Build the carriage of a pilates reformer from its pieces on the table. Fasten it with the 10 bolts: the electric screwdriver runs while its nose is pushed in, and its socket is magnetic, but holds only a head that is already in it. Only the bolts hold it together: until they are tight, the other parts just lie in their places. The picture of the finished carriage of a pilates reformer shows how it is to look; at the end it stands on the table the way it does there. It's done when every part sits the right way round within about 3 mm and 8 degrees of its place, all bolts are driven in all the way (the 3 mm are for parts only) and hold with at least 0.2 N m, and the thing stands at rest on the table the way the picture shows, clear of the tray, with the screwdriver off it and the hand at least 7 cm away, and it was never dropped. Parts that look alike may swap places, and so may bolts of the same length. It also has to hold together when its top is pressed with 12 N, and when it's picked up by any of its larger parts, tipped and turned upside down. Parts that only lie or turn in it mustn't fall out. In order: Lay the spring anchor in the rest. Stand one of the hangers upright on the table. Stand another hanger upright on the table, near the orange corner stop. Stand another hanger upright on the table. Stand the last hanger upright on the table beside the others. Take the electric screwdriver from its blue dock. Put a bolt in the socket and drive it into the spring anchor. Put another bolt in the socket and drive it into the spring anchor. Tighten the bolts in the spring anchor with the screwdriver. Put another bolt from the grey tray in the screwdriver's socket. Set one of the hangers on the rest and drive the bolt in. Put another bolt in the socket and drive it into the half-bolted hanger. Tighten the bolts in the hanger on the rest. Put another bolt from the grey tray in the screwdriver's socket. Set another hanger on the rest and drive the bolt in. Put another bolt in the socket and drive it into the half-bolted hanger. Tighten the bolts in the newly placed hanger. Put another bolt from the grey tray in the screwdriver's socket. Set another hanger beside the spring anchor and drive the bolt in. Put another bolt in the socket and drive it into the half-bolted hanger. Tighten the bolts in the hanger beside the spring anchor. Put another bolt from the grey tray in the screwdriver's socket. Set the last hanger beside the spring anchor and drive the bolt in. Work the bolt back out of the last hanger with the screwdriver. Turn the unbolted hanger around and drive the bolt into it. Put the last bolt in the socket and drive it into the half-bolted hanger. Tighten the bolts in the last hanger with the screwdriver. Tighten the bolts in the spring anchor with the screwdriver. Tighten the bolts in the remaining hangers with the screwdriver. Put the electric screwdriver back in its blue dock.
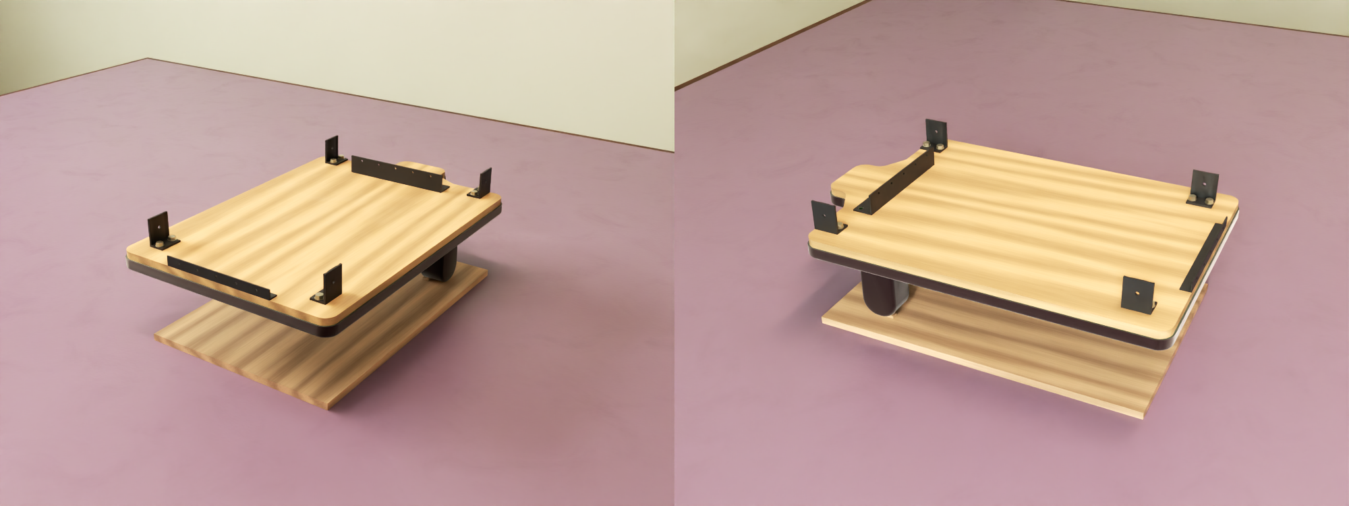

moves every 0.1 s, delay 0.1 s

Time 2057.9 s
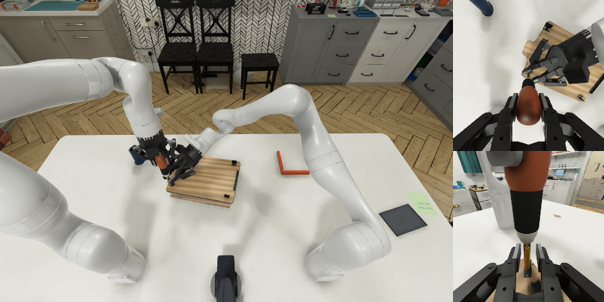C550 R446671357433530432428499569026e554599381 L445642355499600501597500523034e418528289

hold
hold
hold
hold
hold
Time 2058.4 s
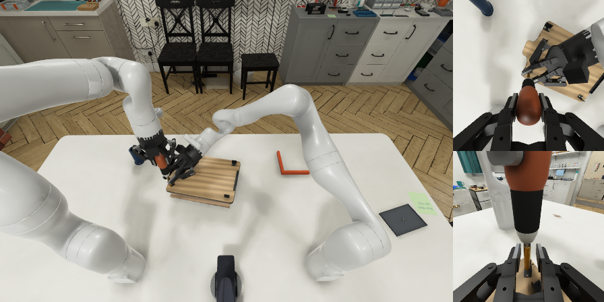C550 R446671357434530432428499569026e554599381 L445642355499600501597500523034e418528289

hold
hold
R500500500500502500500
R500500500500505500500
R500499500500510500500
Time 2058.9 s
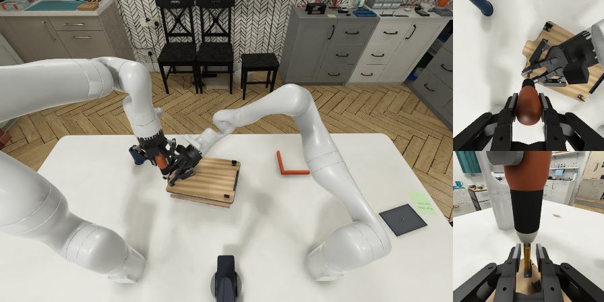C550 R446671357432530433429499571026e554598381 L445642355499600501597500523034e418528289

R499499500500514500500
R500499500500517500500
R501500500500518500500e533492504
R501499500500518500500
R501499500500516500500
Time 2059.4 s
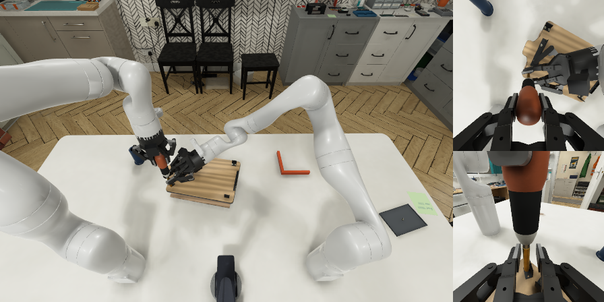C550 R446671357417530453451499587026e566593382 L445642355499600501597500523034e418528289

R501500500500514500500
R501501501500511499500
R501500500500508499500
R501500500500507500500e520520508
R501501500500506500500
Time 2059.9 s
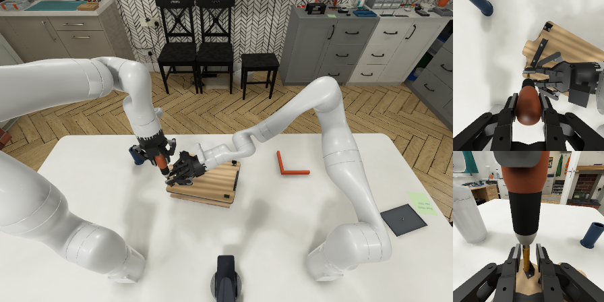C550 R446671356409530472470500595026e579597385 L445642355499600501597500523034e418528289

R500500500500504500500e515521507
R500499500500504501500e511516505
R500500499500504500500e506510503
R500500500500504500500
R500500500500503500500
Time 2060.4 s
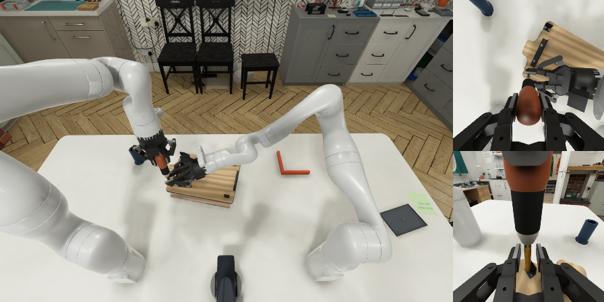C550 R446671356407530479478500597026e585606388 L445642355499600501597500523034e418528289

R500499498500504500500
R500500499500506500500
R500500500500507500500
R500501501500507500500
R499500500500508500500
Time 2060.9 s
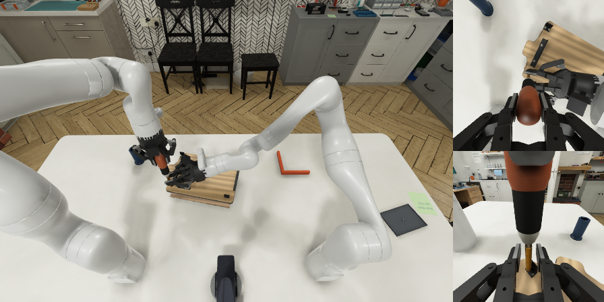C550 R447671356405530488487500599026e579597385 L445642355499600501597500523034e418528289

R499500500500510500500
R500499500501512500500
R500500500501513500500
R499500500500514500500
R500501500500515500500
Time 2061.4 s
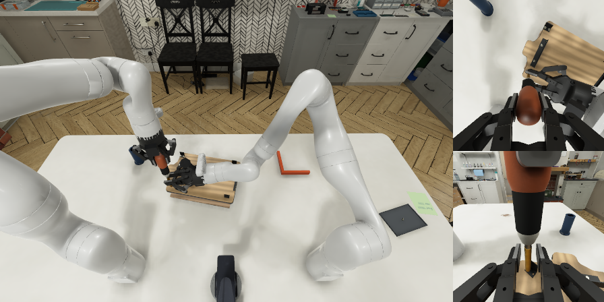C550 R447671356405530506506500600026e564587379 L445642355499600501597501523034e419528289

R500501499500516500500
R499500499500516500500
R499500499500516500500
R499500500500517500500
R499500499500518500500
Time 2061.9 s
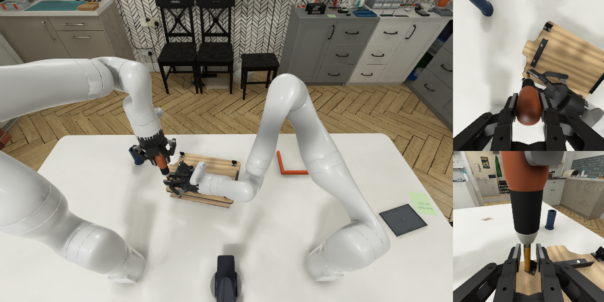C550 R447671356410530532534500594026e545585371 L445642355499600501597500523034e418528289

R499500498500518500500
R498500498500518500500e457512478
R498500498500518500500
R498500498500518500500
R498500498500519501500
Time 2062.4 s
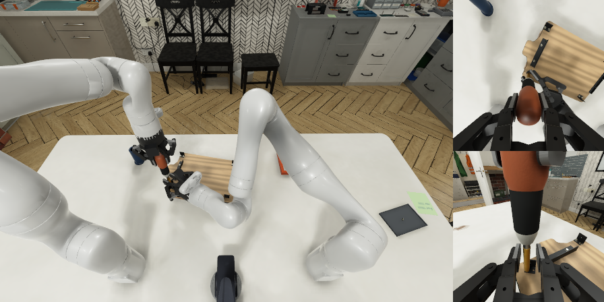C550 R447671356423531556559499581026e524589360 L445642355499600501597500523034e418528289

R498500498500519501500
R498500498500519500500
R499500499500517500500e474506473
R499501498500513500500e479502475
R499500498500509501500
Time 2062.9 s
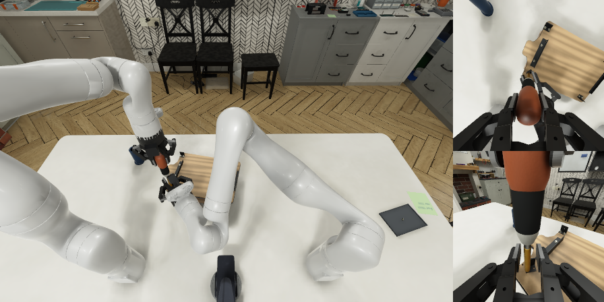C550 R447671355446530579582499557026e508593347 L445642355499600501597500523034e418528289

hold
hold
hold
R499500500
hold
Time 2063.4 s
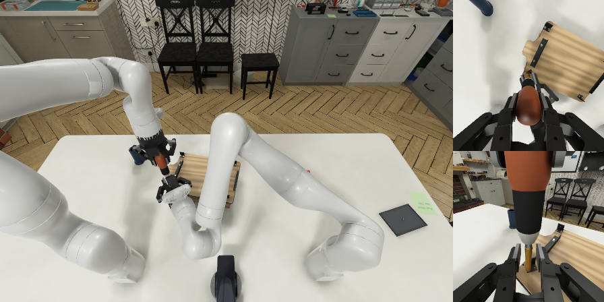C550 R447671354451530582586499552026e504594343 L445642355499600501597500523034e418528289

hold
hold
hold
hold
hold
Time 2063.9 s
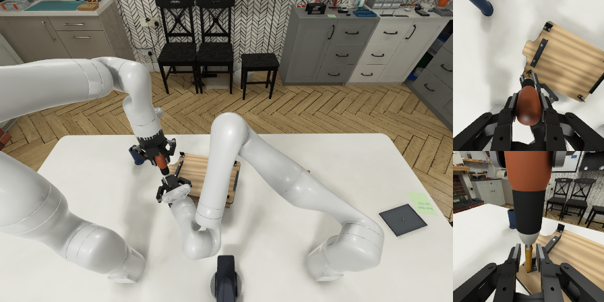C550 R446671355451530582586500552026e504594343 L445642355499600501597500523034e418528289

hold
hold
hold
hold
hold
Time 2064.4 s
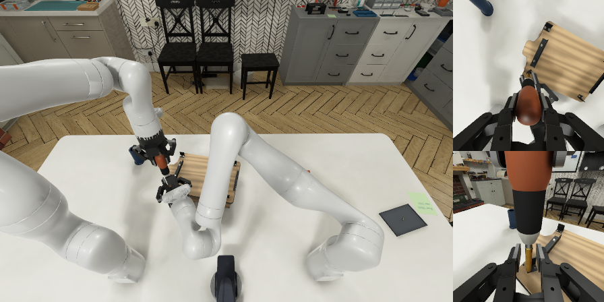C550 R446671355451530582586500552026e504594343 L445642355499600501597500523034e418528289

hold
hold
hold
hold
R500500500500500500474
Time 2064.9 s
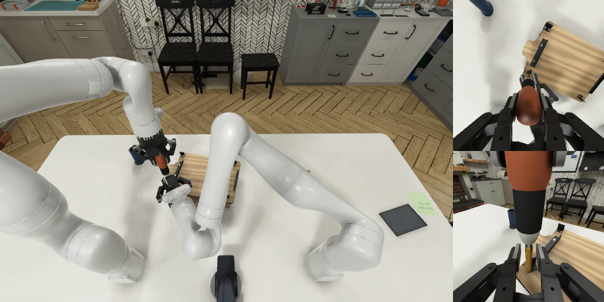C550 R446671355451530582586500552026e504594343 L445642355499600501597500523034e418528289

Re499495494
hold
Re499494494
hold
hold
